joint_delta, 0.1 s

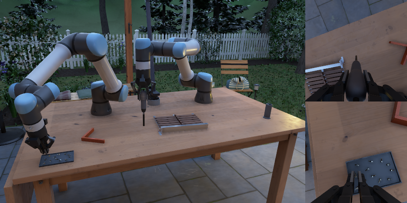R joints -40 37 82 101 99 156, 602 -741 59, -32 8 -94, 25 97 0, 8. L joints 45 45 42 87 90 26, 522 -239 245, 1 1 -100, -33 -94 -1, 34. Camera 1638 -570 612, -90 31 -32, 32 95 1

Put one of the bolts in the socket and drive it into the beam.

R496506494491493519501 L500501498498500500490
